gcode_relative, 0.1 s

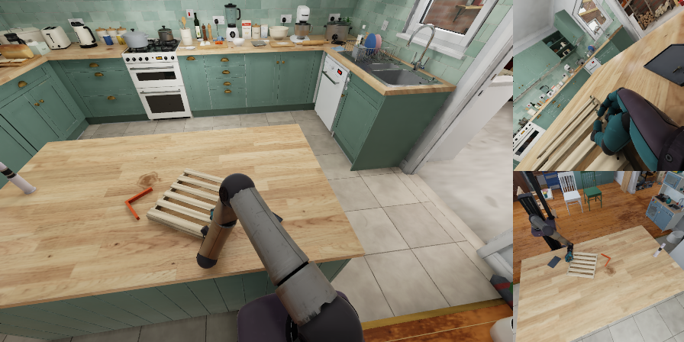R 572 248 49, 94 33 -13, 33 -94 3, 2, tips 18 35 106, 18 59 108, 6 44 74, -10 40 66, -21 39 59. Base. Camera 23 145 807, 70 -9 -71, -13 -99 0

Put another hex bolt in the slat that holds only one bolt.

G91 G1 X-1.6 Y-1.3 Z0.5 A-0.4 B1.2 C2.0 S4.1
